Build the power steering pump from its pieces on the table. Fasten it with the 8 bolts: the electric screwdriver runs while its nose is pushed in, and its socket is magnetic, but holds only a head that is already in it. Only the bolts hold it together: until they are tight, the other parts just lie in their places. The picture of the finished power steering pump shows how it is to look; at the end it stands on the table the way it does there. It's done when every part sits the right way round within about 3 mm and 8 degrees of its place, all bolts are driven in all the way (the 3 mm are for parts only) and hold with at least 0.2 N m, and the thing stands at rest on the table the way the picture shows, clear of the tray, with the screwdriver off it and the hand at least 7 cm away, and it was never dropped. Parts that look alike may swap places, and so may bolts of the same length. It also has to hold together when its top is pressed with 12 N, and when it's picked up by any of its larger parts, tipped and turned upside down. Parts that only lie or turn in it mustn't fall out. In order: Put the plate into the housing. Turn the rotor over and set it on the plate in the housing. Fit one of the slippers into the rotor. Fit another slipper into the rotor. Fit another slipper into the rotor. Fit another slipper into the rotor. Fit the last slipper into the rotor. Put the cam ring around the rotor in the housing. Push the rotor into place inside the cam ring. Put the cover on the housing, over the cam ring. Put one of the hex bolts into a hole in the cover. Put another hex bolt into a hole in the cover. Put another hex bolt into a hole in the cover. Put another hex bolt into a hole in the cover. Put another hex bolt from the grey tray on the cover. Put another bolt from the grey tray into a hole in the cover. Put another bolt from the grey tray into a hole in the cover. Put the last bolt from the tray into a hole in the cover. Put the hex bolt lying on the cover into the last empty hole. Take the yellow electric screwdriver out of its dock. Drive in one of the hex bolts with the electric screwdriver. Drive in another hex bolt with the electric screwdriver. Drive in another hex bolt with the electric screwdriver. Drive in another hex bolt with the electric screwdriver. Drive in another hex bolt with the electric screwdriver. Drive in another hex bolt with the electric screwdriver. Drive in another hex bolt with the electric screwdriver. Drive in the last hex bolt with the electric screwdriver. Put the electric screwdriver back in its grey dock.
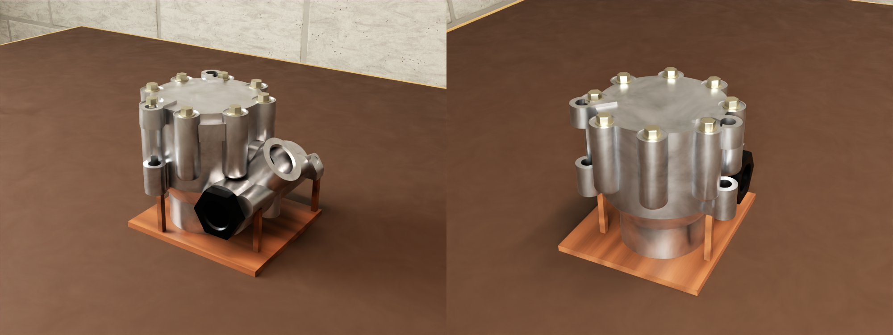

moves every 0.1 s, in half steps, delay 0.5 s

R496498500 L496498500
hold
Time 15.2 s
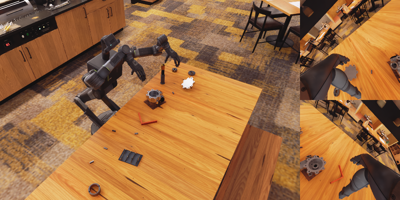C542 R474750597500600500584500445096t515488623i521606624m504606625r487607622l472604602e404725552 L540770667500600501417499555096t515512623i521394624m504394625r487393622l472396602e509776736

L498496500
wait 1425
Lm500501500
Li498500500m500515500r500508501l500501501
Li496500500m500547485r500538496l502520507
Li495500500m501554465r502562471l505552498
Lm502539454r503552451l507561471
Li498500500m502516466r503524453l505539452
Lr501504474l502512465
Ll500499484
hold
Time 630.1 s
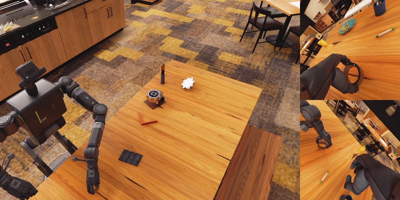C542 R347767379500600500598500478011t517529607i517565608m506544574r490540566l479539560e251742397 L407824418500600500494500600069t515496625i524412625m506413625r490457556l478458551e410768521

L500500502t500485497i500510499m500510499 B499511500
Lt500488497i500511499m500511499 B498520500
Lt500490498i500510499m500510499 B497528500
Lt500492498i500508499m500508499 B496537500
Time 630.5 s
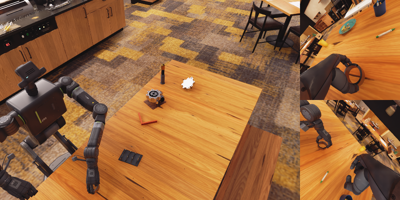C542 R347767379500600500598500478011t517529607i517565608m506544574r490540566l479539560e251742397 L407824418500600501494499600063t515493625i524415626m506415625r490457556l478458551e410768520

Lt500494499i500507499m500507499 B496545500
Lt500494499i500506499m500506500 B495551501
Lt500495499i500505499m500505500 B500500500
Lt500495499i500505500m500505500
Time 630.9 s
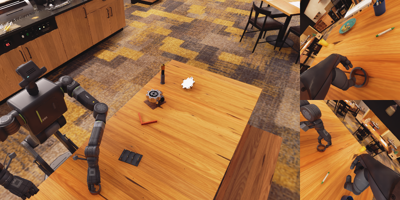C542 R350767384500600500598500478011t517529607i517565608m506544574r490540566l479539560e254742404 L409824423500600501494499600024t516469622i523430625m506430624r490457556l478458551e414768527

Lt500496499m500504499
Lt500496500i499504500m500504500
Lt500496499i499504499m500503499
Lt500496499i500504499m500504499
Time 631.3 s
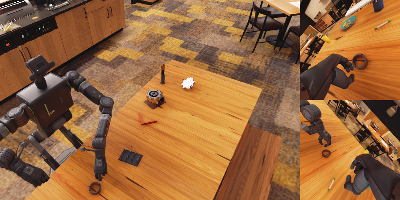C542 R359767401500600500598500478011t517529607i517565608m506544574r490540566l479539560e261742417 L418824440500600500494500600008t516461621i523439623m506438623r490457556l478458551e420768541

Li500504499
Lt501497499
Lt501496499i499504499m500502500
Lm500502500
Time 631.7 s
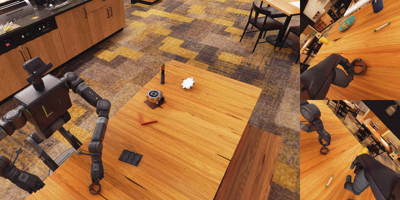C542 R351770387501600502597499477011t517529606i517565608m506544574r490540566l479539560e257742411 L410825427501600503494498600000t516456620i523444623m506444623r490457556l478458551e417768533

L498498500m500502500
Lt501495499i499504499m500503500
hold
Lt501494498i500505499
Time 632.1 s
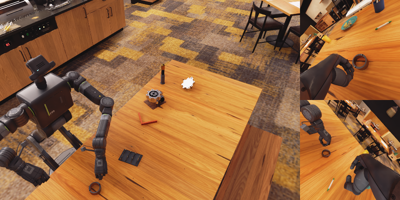C542 R356766395500600499598500478011t517529606i517565608m506544574r490540566l479539560e258742412 L415824434500600500494500600000t516456620i523446623m506446622r490457556l478458551e417768535

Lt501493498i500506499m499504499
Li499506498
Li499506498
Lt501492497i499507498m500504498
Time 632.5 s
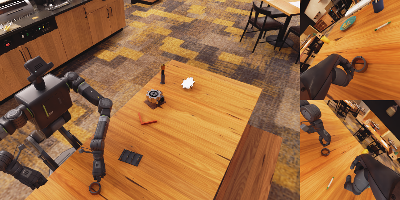C542 R355767394500600500598500478011t517529606i517565608m506544574r490540566l479539560e258742412 L414824433500600501494499600000t516455621i522446624m506448623r490457556l478458551e418768535

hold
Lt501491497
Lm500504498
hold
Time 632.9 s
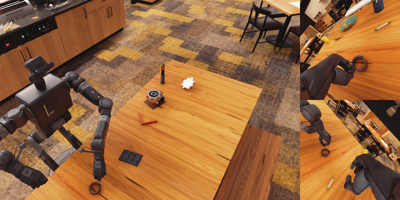C542 R355767394500600500598500478011t517529606i517565608m506544574r490540566l479539560e258742412 L414824433500600501494499600000t516455621i523447624m505449623r490457556l478458551e417768535

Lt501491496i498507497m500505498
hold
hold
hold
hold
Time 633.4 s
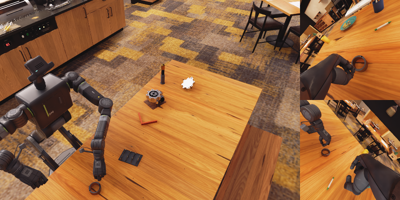C542 R355767394500600500598500478011t517529606i517565608m506544574r490540566l479539560e258742412 L414824433500600501494499600000t516455622i524448625m506450623r490457556l478458551e417768535

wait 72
L498498500m500504498
L494498492t500502501i500496501m500494502r500500501l501501501
L487498481t499527504i501475503m501475504r500501504l501501504
L483500473t499544503i501462502m501462503r500502508l500501505
L481500471t499542501i500467500m500463500r500501505l500501504
L483500471i499478498m499477498
L483500471i499490498r500500502l500500502
L483504473l500500502
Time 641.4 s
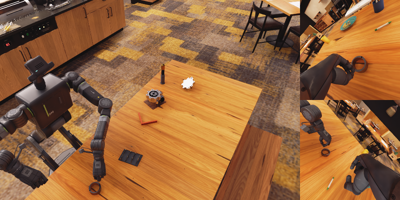C542 R355767394500600500598500478011t517529606i517565608m506544574r490540566l479539560e258742412 L413824431500600501494499600007t516462624i525440627m506441626r490458558l479459553e416768533

L483506475r500500502
L487516483r500500502l501501502
L492522494
L498520502
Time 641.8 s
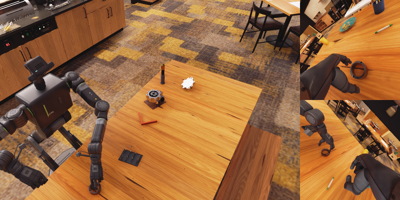C542 R355767394500600500598500478011t517529606i517565608m506544574r490540566l479539560e258742412 L410825425500600501494499600084t515503625i524404626m506404626r490459563l478460557e411768527

hold
hold
hold
hold
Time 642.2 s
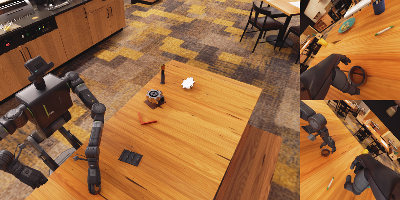C542 R355767394500600500598500478011t517529606i517565608m506544574r490540566l479539560e258742412 L407828421500600501494499600086t515504625i524403626m506403626r490459566l479461559e406769522

hold
hold
hold
hold
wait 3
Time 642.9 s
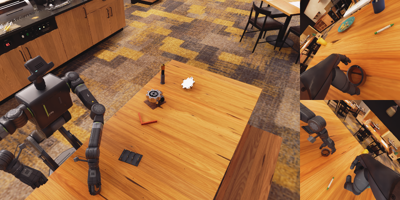C542 R355767394500600500598500478011t517529606i517565608m506544574r490540566l479539560e258742412 L407829421500600501494499600086t515504625i524403626m506403626r490459566l479461560e406770522

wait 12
L498500502
L498510502
L500520502
L500524504
L500522502498500500500
L498518502
L500512502
hold
hold
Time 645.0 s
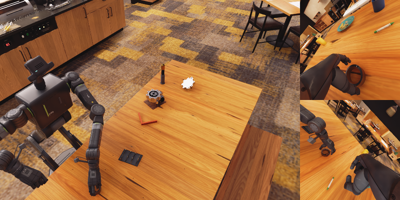C542 R355767394500600500598500478011t517529606i517565608m506544574r490540566l479539560e258742412 L407833421500600501494499600086t515504625i524403626m506403626r490459566l479461560e404772522

Lt500501500
Lt500496500i500504500m500505500
Lt500496500
Li500504500m500505500
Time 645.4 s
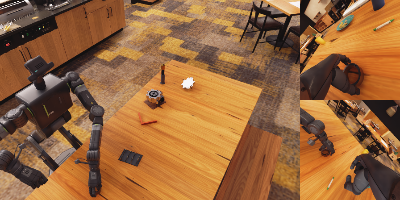C542 R355767394500600500598500478011t517529606i517565608m506544574r490540566l479539560e258742412 L407836421500600500494500600086t515504625i524403626m506403626r490459566l479461560e403773522

Lt500497500i500504500m500505500
Lt500497500i500504500m500505500
Lt500497500i500504500m500505500
Lt500497500i500504500m501500500
Lt500502500i500504500
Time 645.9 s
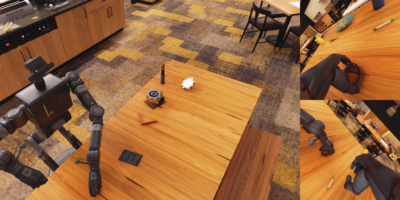C542 R355767394500600500598500478011t517529606i517565608m506544574r490540566l479539560e258742412 L407836421500600500494500600078t515500625i524407626m506408626r490459566l479461560e403773522

Lt500498500i500501500m500502500
Lt500491500i499503500m499506499r500500498l500500498
Lt501483500i499507500m499509499r500500497l500500497
Lt501483500i499509500m500509499
Lt501482500i499510500m500510499r500500497l501500497
Lr500500497
Lt500482500r500500497l500500498
L500494504r500500497l500500498
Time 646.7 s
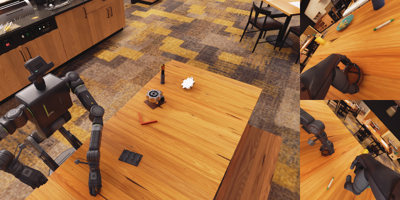C542 R355767394500600500598500478011t517529606i517565608m506544574r490540566l479539560e258742412 L407836420500600500494500600070t515497625i524412625m506412625r490459565l479461559e403773522

L500490504l500500498
L500484504r500499497l500499498
L500474502
L500466502l500499499
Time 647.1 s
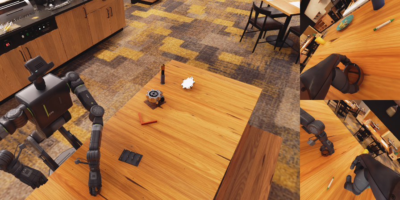C542 R355767394500600500598500478011t517529606i517565608m506544574r490540566l479539560e258742412 L407836420500600500494500600069t515496625i524413625m506413625r490460561l480461555e403773522

L500458502r499499499l500499499e512476499
L498450502
L498446504m501509499l500499499
L498460504r500499499
